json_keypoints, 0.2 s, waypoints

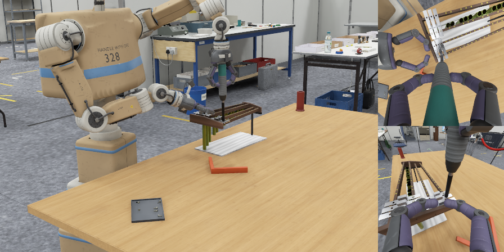R 399 148 180, 64 65 -41, 72 -70 0, 10, tips 0 -13 130, 0 13 131. L 439 160 275, 1 0 -100, 58 81 1, 24, tips 0 22 129, 0 -19 129. Base. Camera 1088 -1553 640, -40 87 -27, 91 41 -3
{"right": {"points": [323.2, 69.3, 229.5, 388.8, 158.1, 180.1, 410.1, 137.3, 180.1], "thumb": [0.0, -13.1, 129.5], "index": [0.0, 13.2, 130.9]}, "left": {"points": [437.8, 159.9, 395.5, 452.0, 178.3, 275.7, 426.3, 142.3, 275.3], "thumb": [0.0, 22.1, 128.9], "index": [0.0, -18.7, 129.2]}, "base": [0.0, 0.0, 0.000]}

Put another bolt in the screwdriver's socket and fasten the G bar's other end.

{"right": {"points": [324.6, 70.1, 229.3, 390.5, 158.4, 179.7, 411.0, 138.4, 179.7], "index": [0.0, 13.4, 131.0]}, "left": {"points": [438.2, 164.0, 386.1, 446.5, 176.3, 266.2, 430.0, 152.6, 266.1], "thumb": [0.0, 8.4, 123.3], "index": [0.0, 1.2, 119.0]}, "base": [0.0, -0.1, 0.000]}
